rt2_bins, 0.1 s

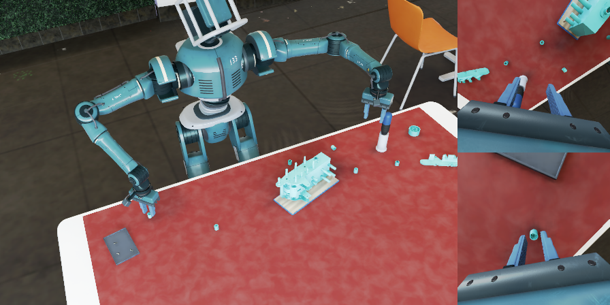R 319 -418 33, 0 0 -100, -73 -68 0, 29. L 408 549 245, 0 0 -100, -80 -60 0, 54. Base. Camera 1618 -460 1454, -71 22 -67, 36 93 -7

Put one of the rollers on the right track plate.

0 128 129 125 128 128 128 188 128 128 128 128 128 128 130 128 128 128
